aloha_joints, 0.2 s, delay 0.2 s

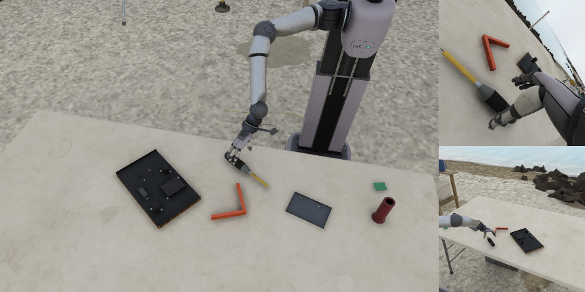R joints 94 58 45 76 54 34 -95, 556 -407 75, 0 1 -100, 82 -57 -1, 81, tips 12 -11 103, 18 89 104, 4 90 105, -11 90 102. Torso joints 826. Base. Camera 1410 -299 1125, -64 -15 -76, -21 98 -1
[1.645, 1.008, 0.792, 1.329, 0.947, 0.598, -1.661, 1.00, 0.012, -0.011, 0.103, 0.018, 0.089, 0.104, 0.004, 0.090, 0.105, -0.011, 0.090, 0.102, 0.826, 0.000, 0.000, 0.000]

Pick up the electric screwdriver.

[1.623, 0.997, 0.791, 1.310, 0.940, 0.582, -1.648, 0.97, 0.012, -0.003, 0.104, 0.018, 0.081, 0.105, 0.004, 0.081, 0.105, -0.011, 0.081, 0.102, 0.826, 0.000, 0.000, 0.000]
